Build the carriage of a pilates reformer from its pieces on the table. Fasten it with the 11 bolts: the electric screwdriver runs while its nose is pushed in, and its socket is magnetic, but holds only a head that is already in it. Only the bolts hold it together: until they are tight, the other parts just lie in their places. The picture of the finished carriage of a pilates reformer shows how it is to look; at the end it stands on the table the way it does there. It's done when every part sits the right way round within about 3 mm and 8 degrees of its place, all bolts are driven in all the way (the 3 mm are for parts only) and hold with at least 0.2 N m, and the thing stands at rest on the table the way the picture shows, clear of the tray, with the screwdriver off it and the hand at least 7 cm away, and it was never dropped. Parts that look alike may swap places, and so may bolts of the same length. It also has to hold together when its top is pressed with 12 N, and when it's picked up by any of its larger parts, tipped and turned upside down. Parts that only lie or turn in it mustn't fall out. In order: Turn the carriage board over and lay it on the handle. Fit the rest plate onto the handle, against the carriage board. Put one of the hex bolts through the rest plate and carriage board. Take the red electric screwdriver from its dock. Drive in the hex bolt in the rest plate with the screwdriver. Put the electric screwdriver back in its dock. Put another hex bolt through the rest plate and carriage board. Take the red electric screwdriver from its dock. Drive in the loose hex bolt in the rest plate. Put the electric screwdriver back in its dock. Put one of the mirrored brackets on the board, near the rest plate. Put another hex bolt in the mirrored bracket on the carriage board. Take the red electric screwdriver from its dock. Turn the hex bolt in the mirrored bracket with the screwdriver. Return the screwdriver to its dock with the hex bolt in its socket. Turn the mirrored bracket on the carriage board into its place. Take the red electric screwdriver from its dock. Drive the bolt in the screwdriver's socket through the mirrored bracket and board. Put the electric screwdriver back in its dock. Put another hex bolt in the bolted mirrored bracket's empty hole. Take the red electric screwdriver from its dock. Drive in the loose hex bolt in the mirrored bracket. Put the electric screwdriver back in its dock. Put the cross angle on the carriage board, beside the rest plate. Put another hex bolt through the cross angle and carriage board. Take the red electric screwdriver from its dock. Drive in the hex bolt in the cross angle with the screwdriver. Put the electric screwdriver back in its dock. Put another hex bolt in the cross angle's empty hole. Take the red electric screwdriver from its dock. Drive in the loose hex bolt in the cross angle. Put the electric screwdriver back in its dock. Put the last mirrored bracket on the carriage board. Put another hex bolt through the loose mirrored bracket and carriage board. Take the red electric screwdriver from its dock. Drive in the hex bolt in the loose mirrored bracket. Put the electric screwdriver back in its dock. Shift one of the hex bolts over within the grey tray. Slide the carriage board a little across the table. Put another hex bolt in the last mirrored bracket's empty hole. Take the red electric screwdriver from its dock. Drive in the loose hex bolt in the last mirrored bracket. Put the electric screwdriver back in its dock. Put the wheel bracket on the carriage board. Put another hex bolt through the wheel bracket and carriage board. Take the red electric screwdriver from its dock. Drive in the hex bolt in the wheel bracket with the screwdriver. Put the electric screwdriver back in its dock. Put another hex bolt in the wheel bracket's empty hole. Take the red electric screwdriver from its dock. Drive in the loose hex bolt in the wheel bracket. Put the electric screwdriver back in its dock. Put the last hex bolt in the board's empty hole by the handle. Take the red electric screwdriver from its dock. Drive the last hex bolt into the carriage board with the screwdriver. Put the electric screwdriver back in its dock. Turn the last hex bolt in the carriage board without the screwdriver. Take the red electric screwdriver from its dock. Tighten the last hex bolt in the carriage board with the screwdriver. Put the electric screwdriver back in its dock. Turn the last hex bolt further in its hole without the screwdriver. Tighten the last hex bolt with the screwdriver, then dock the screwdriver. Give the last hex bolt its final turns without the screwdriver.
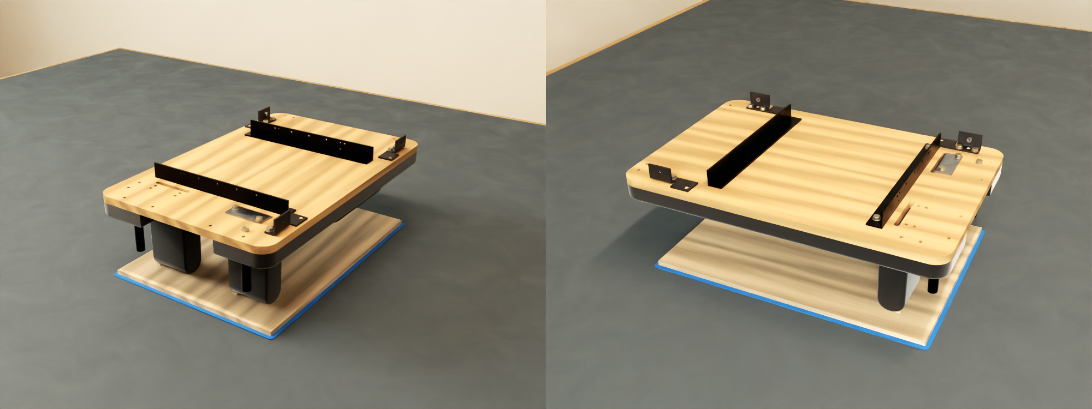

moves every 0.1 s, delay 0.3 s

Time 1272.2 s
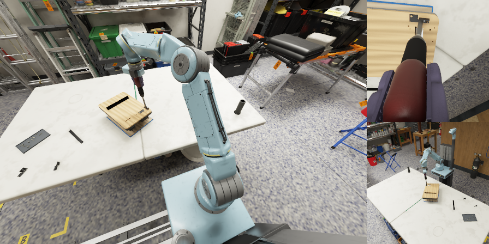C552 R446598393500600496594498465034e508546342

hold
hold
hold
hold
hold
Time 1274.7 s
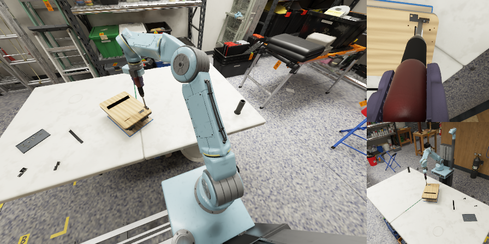C552 R446598393500600496594498465034e507546342

hold
hold
hold
hold
hold
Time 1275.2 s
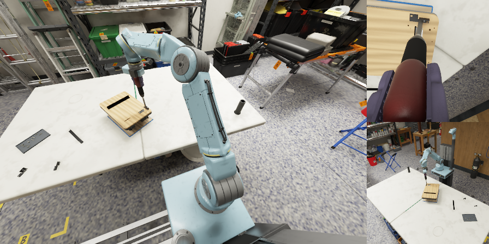C552 R446598393500600496594498465034e507546342

hold
hold
hold
hold
hold
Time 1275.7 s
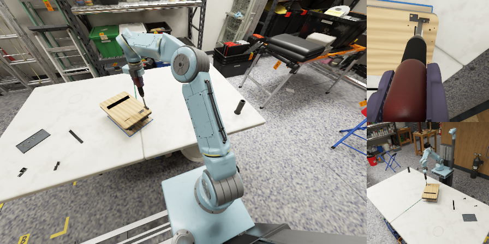C552 R446598393500600496594498465034e507546342

hold
hold
hold
hold
hold
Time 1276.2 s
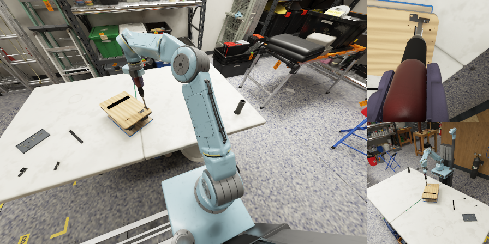C552 R446598393500600496594498465034e507546342

hold
hold
hold
hold
hold
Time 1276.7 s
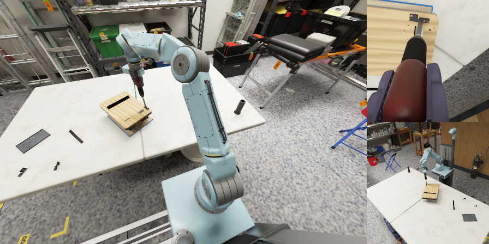C552 R446598393500600496594498465034e507546342

hold
hold
hold
hold
hold
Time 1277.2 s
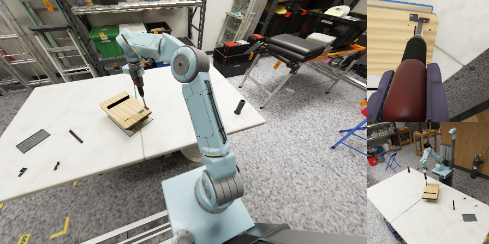C552 R446598393500600496594498465034e507546342

hold
hold
hold
hold
hold
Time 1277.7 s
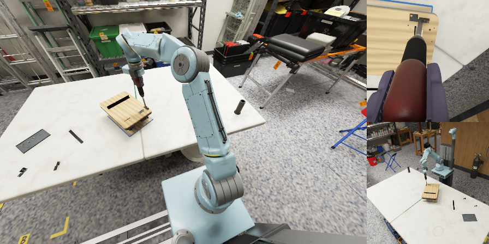C552 R446598393500600496594498465034e507546342

hold
hold
hold
hold
hold
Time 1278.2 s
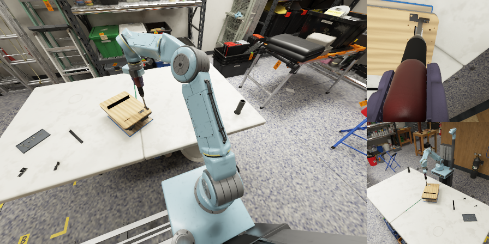C552 R446598393500600496594498465034e507546342

hold
hold
hold
hold
hold
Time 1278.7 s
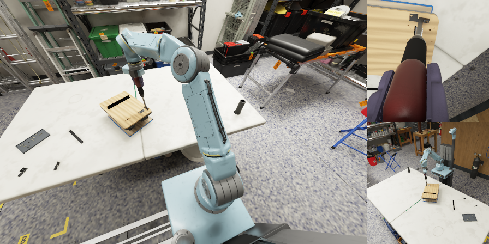C552 R446598393500600496594498465034e507546342

hold
hold
hold
hold
hold
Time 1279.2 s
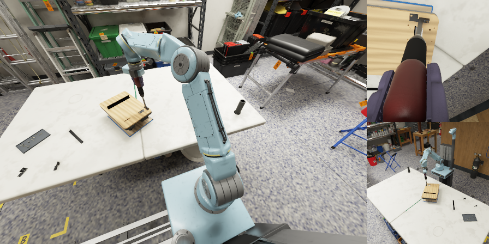C552 R446598393500600496594498465034e507546343

hold
hold
hold
hold
hold
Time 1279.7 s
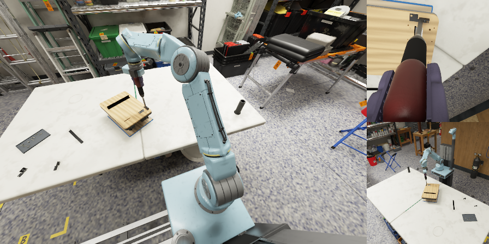C552 R446598393500600496594498465034e507546343

hold
hold
hold
hold
hold
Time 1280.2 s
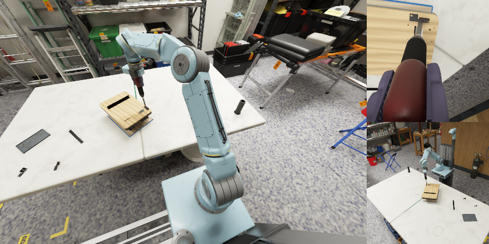C552 R446598393500600496594498465034e507546342

R499501499499500502500
R498501499
R498501499499500501500
R497501499
R497501499499501501500
